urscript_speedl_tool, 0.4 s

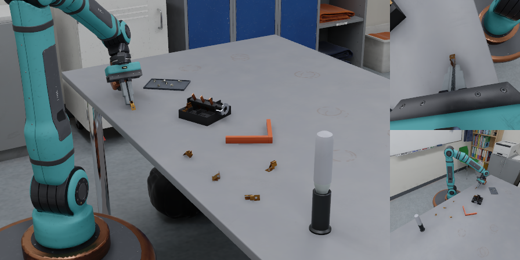R -240 745 1985, 18 88 -44, -92 -1 -40, 4. Base. Camera 764, -1 40 92, 100 3 0

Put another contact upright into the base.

speedl(in_tool([0.020, -0.029, -0.054, 0.01, -0.35, 0.01]), a=5)
rq_move(241)
set_base([0.000, 0.000, 0.000])
